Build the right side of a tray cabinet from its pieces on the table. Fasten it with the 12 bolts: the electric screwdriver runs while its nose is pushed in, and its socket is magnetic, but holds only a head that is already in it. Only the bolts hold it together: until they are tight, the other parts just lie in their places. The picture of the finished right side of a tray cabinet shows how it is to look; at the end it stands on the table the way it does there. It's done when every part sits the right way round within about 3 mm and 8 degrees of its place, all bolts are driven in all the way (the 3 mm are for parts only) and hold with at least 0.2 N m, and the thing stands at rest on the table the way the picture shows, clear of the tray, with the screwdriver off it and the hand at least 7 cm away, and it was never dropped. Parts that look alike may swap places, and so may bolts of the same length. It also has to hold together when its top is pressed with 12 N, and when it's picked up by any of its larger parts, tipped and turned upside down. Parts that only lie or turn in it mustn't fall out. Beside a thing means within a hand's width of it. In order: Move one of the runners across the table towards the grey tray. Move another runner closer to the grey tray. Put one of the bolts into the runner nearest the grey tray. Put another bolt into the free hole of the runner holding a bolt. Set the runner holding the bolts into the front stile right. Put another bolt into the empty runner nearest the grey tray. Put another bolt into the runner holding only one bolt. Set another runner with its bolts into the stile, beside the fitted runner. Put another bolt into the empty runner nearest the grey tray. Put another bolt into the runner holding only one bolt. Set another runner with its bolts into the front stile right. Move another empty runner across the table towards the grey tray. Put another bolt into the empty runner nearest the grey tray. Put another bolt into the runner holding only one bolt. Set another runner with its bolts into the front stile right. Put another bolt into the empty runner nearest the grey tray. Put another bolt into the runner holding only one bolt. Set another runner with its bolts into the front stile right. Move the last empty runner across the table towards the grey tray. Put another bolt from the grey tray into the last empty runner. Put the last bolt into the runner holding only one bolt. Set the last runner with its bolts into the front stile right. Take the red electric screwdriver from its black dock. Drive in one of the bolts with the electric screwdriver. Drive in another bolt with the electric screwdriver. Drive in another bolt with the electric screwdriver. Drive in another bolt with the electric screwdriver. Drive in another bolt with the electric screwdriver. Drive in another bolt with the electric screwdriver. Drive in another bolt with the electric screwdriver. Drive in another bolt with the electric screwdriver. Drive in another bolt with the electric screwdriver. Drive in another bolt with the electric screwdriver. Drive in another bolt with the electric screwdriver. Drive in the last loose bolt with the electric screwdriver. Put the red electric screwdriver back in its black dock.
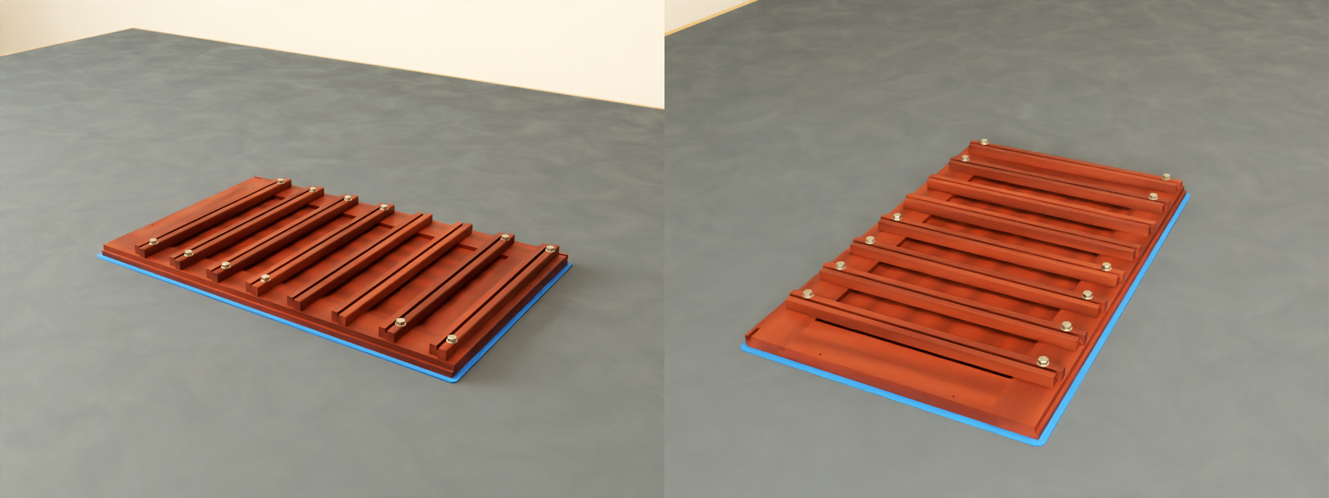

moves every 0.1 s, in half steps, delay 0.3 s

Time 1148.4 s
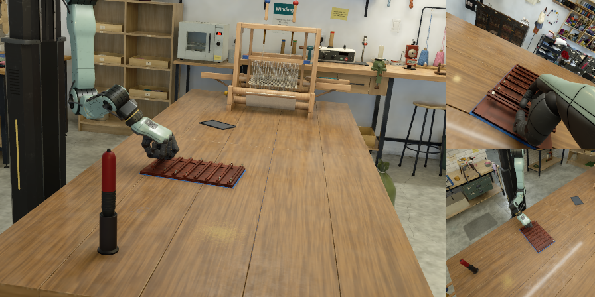C516 R459640669514597518597491476000t523543628i524570630m508554576r487552567e376606733

R500500500
hold
hold
hold
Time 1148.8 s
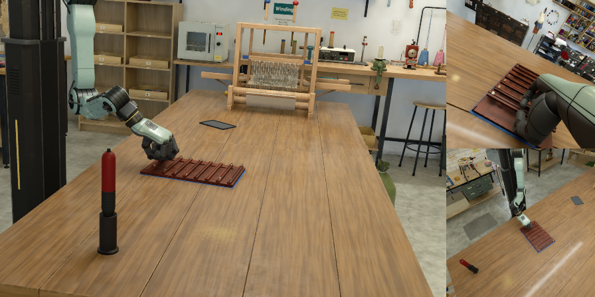C516 R458640669514597518597491476000t523543628i524570630m508554576r487552567e376606733

hold
hold
hold
hold
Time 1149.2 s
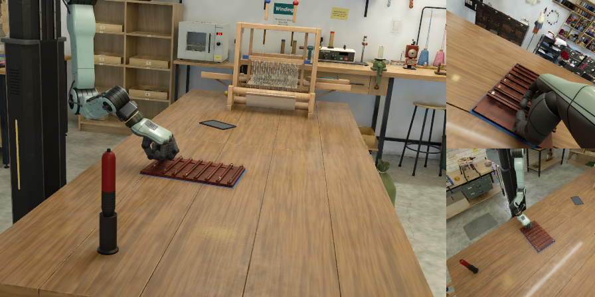C516 R458640669514597518597491476000t523543628i524570630m508554576r487552567e376606733

hold
hold
hold
hold
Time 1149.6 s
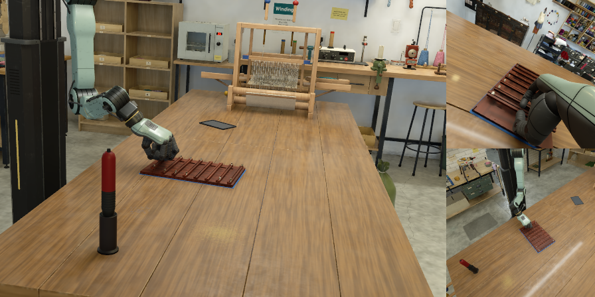C516 R458640669514597518597491476000t523543628i524570630m508554576r487552567e376606733

hold
hold
hold
hold
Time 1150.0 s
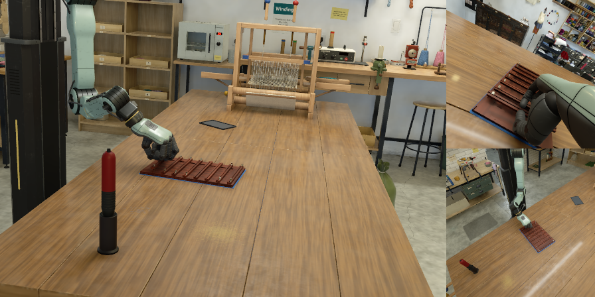C516 R458640669514597518597491476000t523543628i524570630m508554576r487552567e376606733

hold
hold
hold
hold
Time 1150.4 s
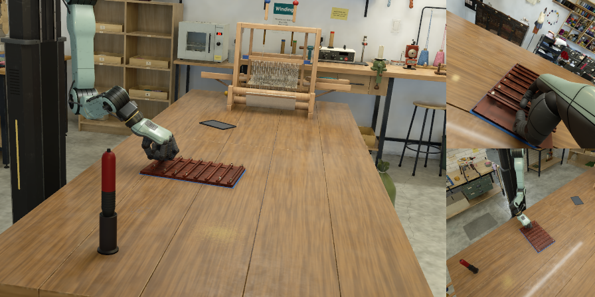C516 R458640669514597518597491476000t523543628i524570630m508554576r487552567e376606733

hold
hold
hold
hold
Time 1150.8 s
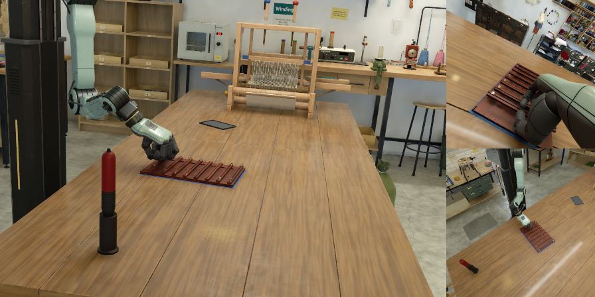C516 R458640669514597518597491476000t523543628i524570630m508554576r487552567e376606733

hold
hold
R500502500
R500504500
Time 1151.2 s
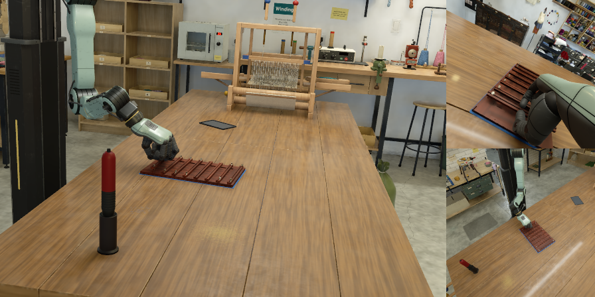C516 R458640669514597518597491476000t523543628i524570630m508554576r487552567e376606733

R500506503499502501500
hold
R500502500
hold
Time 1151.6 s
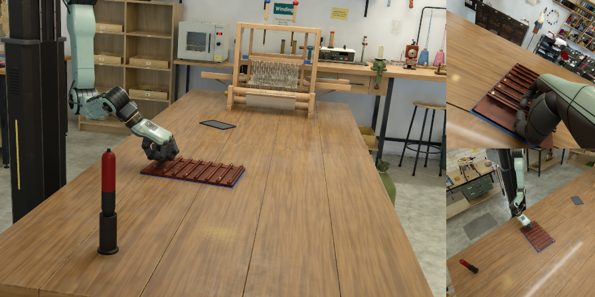C516 R458641669514598517597491475000t523543628i524570630m508554576r487552567e375606734

hold
hold
hold
hold
hold
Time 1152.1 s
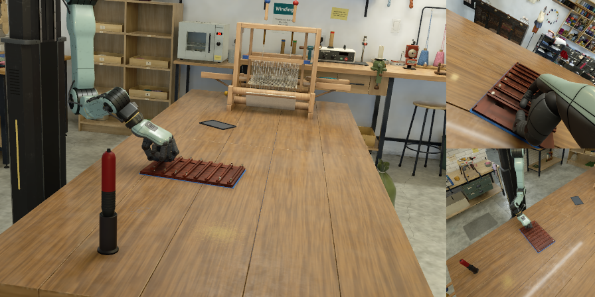C516 R458641669513598517596491475000t523543628i524570630m508554576r487552567e375606734

hold
hold
hold
hold
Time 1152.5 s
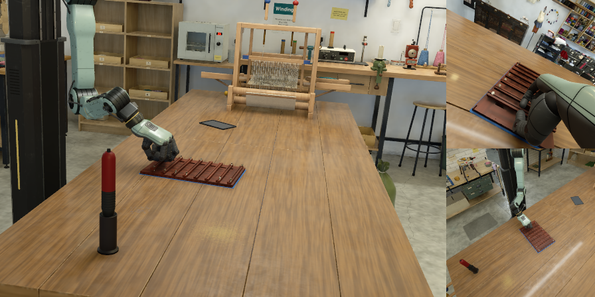C516 R458641669513598517596491475000t523543628i524570630m508554576r487552567e375606734

hold
hold
hold
hold
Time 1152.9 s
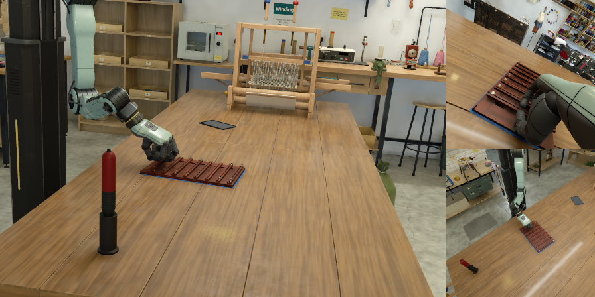C516 R458641669513598517596491475000t523543628i524570630m508554576r487552567e375606734

R500504500
R500510500
R499510501
hold
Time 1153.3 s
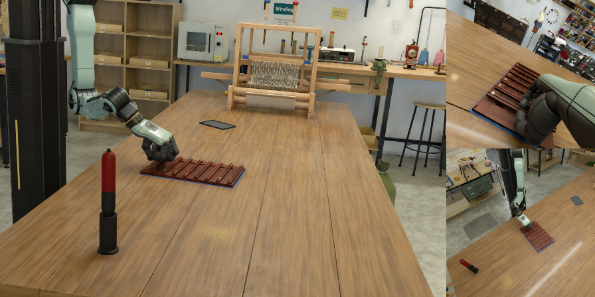C516 R458641669513598517596491475000t523543628i524570630m508554576r487552567e375606734

R500500500
hold
hold
hold
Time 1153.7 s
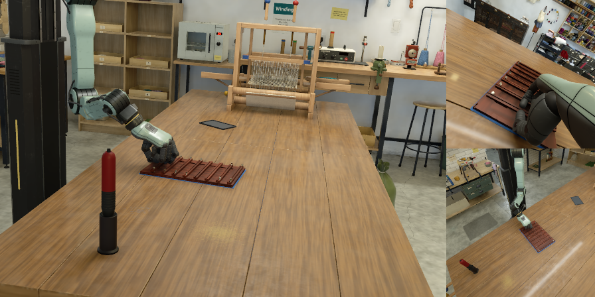C516 R458643669513598517596491475000t523544628i524570630m508554576r487552567e375606734

hold
hold
hold
hold
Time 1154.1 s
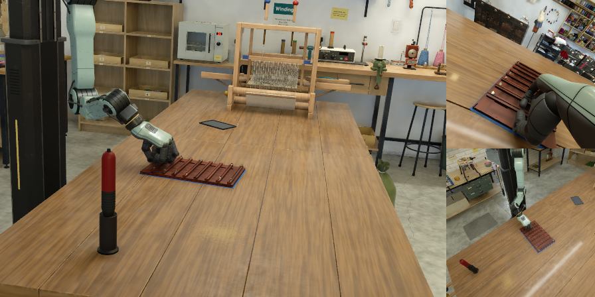C516 R458643669513598517596491475000t523543628i524570630m508554576r487552567e375606734

hold
hold
hold
hold
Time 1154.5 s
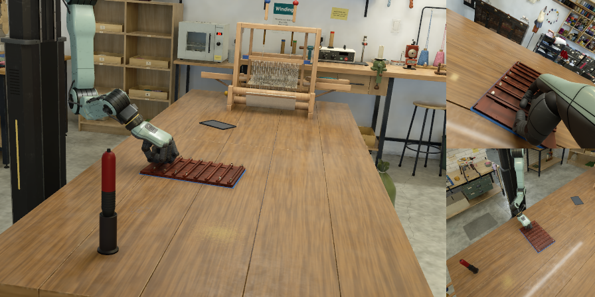C516 R458643669513598517596491475000t523543628i524570630m508554576r487552567e375606734

hold
Rt500505498i501495498
Rt500502499i500498499
Rt500499500i500501500
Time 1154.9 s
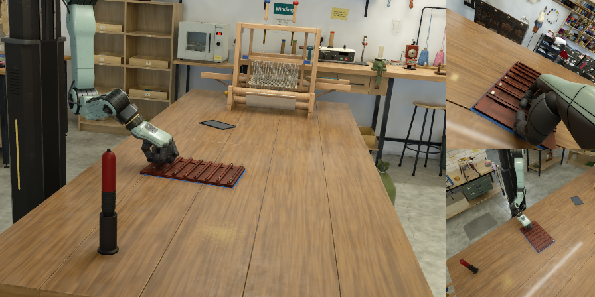C516 R458643669513598517596491475000t523543628i524570630m508554576r487552567e375606734

hold
Rt500498500i500502500
Rt500498500m500499503r500499502
Rt500498500m500499507r500497507
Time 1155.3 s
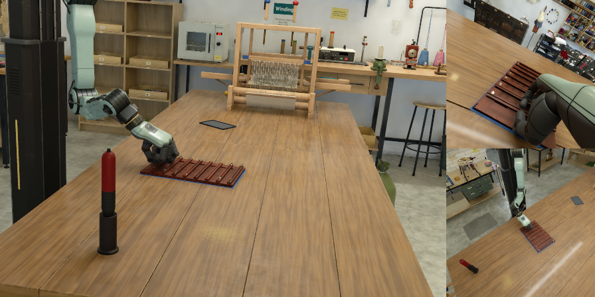C516 R458643669513598517596491475000t523543628i524570630m508554576r487552567e375606734

Rm500498509r500497508
Ri500501500m500499508r500498508
Rm499500506r500500506
Rm499501504r500500504
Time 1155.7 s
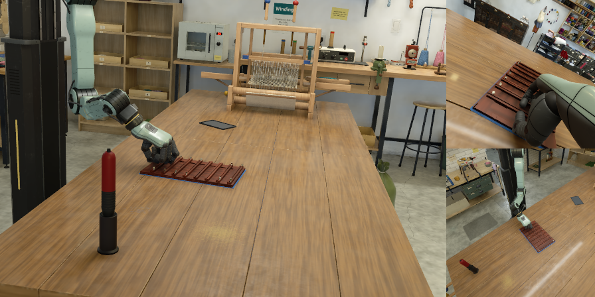C516 R458643669513598517596491475002t522541628i524572630m508552581r487549571e375606734

Rm500501503
Rr500500501
Rr500500501
hold
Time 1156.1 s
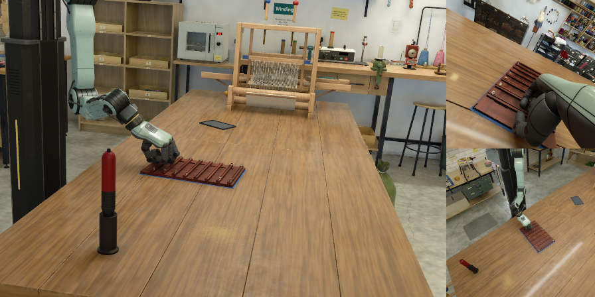C516 R458643669513598517596491475003t522541628i524573630m508552588r487549579e375606734

hold
hold
hold
hold
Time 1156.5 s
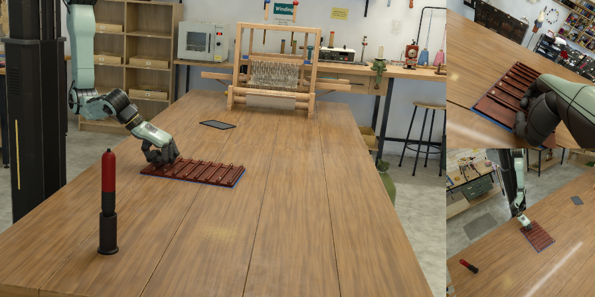C516 R458643669513598517596491475003t522540628i524573630m508552589r487549580e375606734

hold
hold
hold
hold
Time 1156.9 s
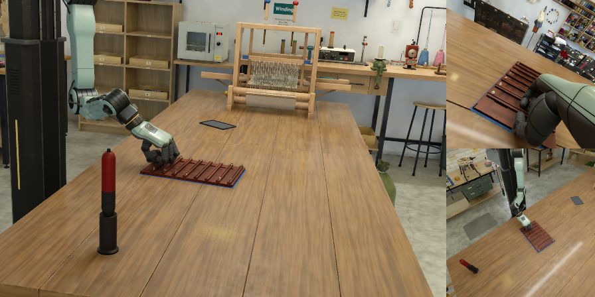C516 R458643669513598517596491475003t522540628i524573630m508553589r487549580e375606734

hold
hold
hold
hold
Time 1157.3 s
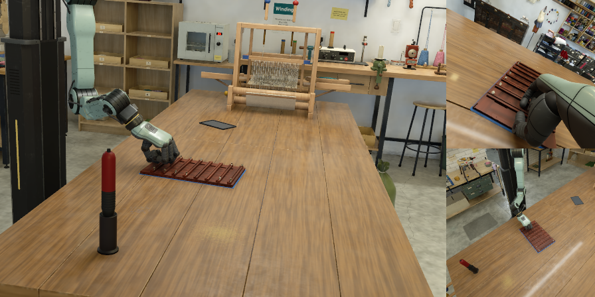C516 R458643669513598517596491475003t522540628i524573630m508553589r487549580e375606734

hold
hold
hold
hold
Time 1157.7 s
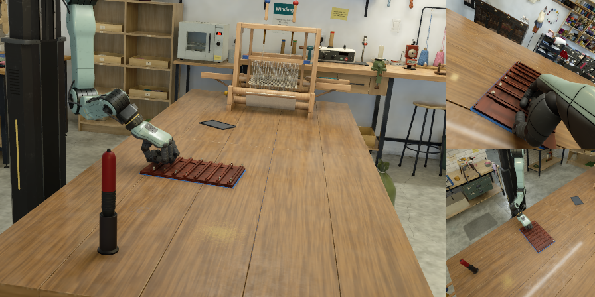C516 R458643669513598517596491475003t522540628i524573630m508553589r487549580e375606734

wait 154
R501488501
R507474504500498500500
R524466519497492503500
R543464536494484506500
R560460551491480508500
R569456558488478508500
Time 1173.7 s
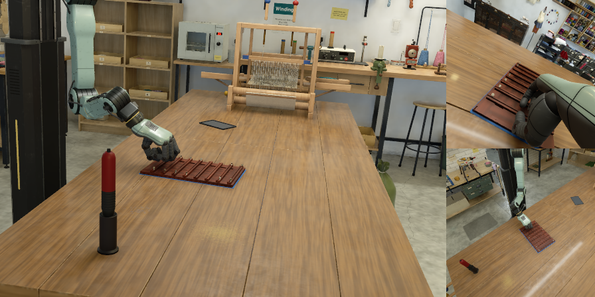C516 R459640670513598517597491476003t522540628i524573630m508553589r487549580e375606734

R571454563489478505500
R571454565489480505500
R568458562490482504500
R561462558491482503500
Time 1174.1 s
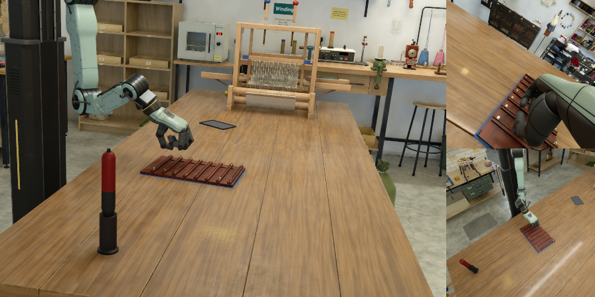C516 R471631680506599511599495490003t522540628i524573630m508553589r487549580e381605730

R546470545493486501500
R529480530496492501500
R514490514
R504496504501498499500
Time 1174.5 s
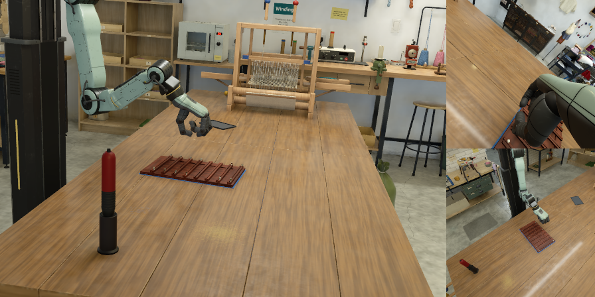C516 R485622693501600503600499505003t522540628i524573630m508553589r487549580e390604728

hold
hold
hold
hold
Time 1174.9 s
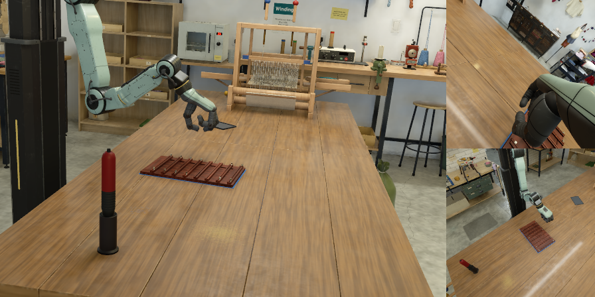C516 R489619697500600501600500509003t522540628i524573630m508553589r487549580e393603727

R499498499
R499488499e500488500
R500472500e499470501
R500462500e499460501
R500468500e499466501
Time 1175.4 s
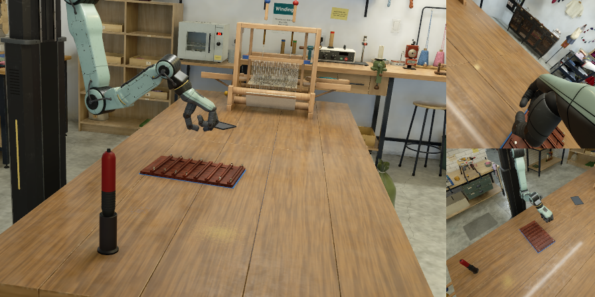C516 R489619697500600501600500509003t522540628i524573630m508553589r487549580e393603727

R500482500
hold
hold
hold
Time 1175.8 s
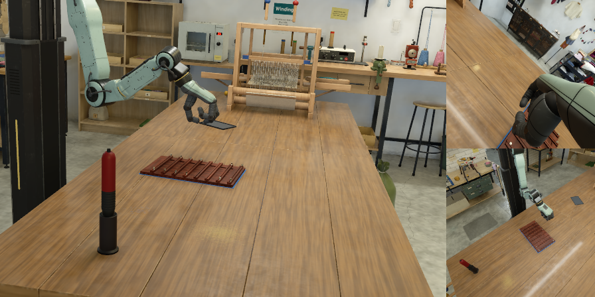C516 R489612697500600501600499509003t522540628i524573630m508553589r487549580e393596727

hold
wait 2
B498500500
B490500500
B477500500
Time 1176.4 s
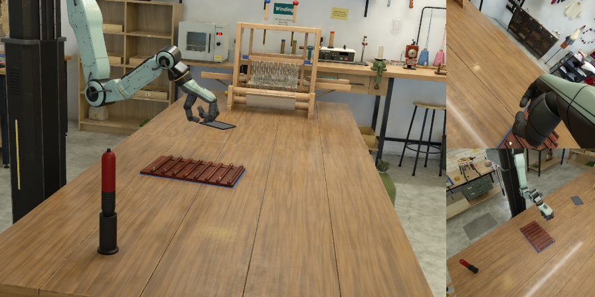C516 R489612697500600501600499509003t522540628i524573630m508553589r487549580e393595727

B464500500
B455500500
B452500500
B454500500
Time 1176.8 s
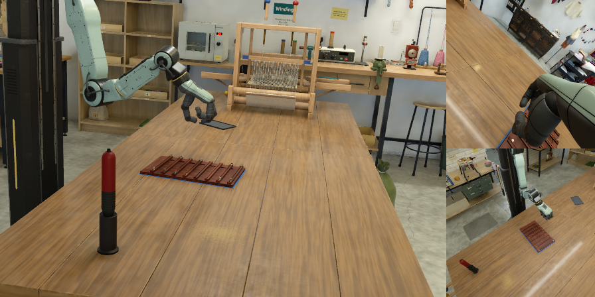C516 R485612698500600502600500509003t522540628i524573630m508553589r487549580e389595729

B461500500
B472500500
B486500499
R503502497 B496500497
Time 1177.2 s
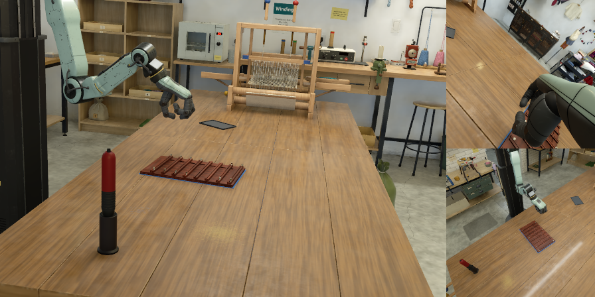C516 R463611705501600501600499509003t522540628i524573630m508553589r487549580e366595736

R503504492499502501500 B500500492
R498502483499504501500 B501500484
R488498476500506500500 B501500475
R484498471501506499500 B500500468
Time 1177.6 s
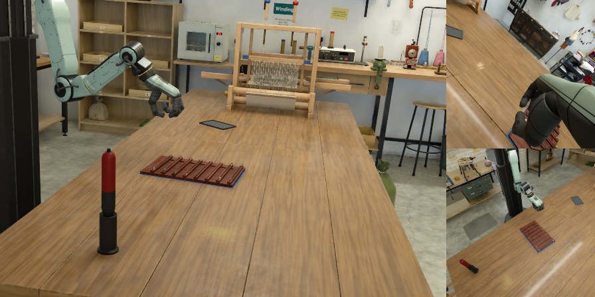C516 R457611706501600501600499508003t522540628i524573630m508553589r487549580e362596737

R485500470500506500500 B500500462
R487500471500506500500 B500500456
R486500474500506500500 B500500450
R485500476500506500500 B500500445
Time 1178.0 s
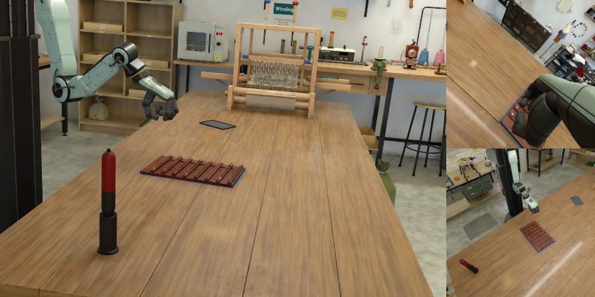C516 R451611692501600501600499497003t522540628i524573630m508553589r487549580e360595733

R484500480500504500500 B500500441
R486500483500504500500 B500500437
R489500488 B500500435
R492498491499502501500 B500500434
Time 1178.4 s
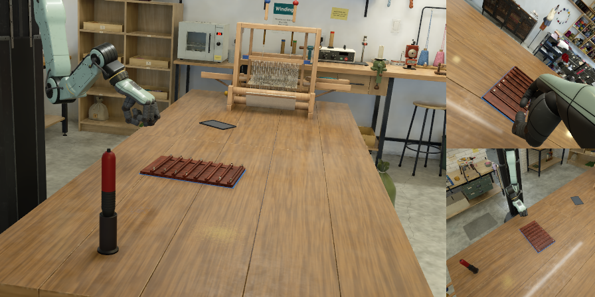C516 R434611664501600501597499475003t522540628i524573630m508553589r487549580e354595724

R494498494499502501500 B500500434
R497500497500502500500 B500500434
R499500499 B500500435
R501500501 B500500437
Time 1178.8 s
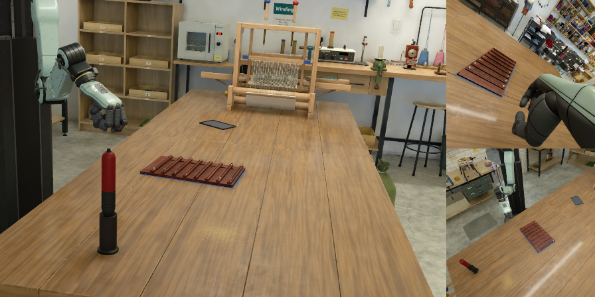C516 R411611641501600501589500455003t522540628i524573630m508553589r487549580e347595718

R506500503 B500500441
R511500506500498500500 B500500445
R514500509500496500500 B500500449
R517500509500496500500 B500500455
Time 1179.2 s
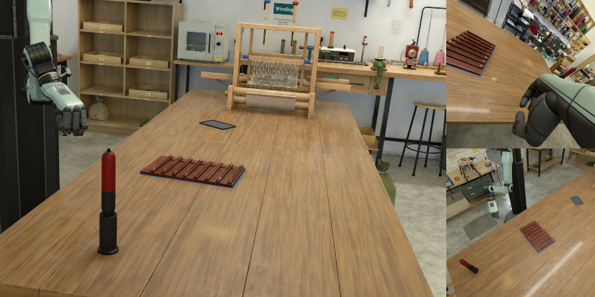C516 R390611627501600501580500440003t522540628i524573630m508553589r487549580e341595714

R521500508500496500500 B500500461
R525498509500494500500 B500500467
R527498511500494500500 B500500474
R528500509500494500500 B500500482
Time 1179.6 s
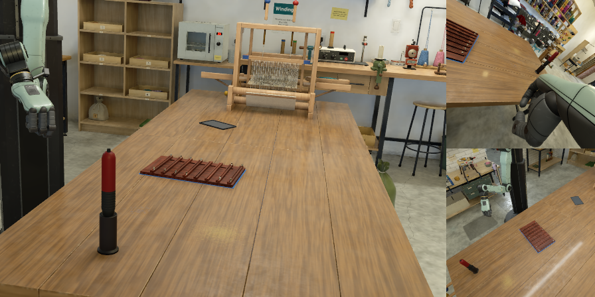C516 R370612619501600501570500429003t522540628i524573630m508553589r487549580e334595712

R532502511500494500500 B500500490
R532500511500494500500 B502500497
R529500511500494500500 B509500500
R522500506500494500500 B519500501
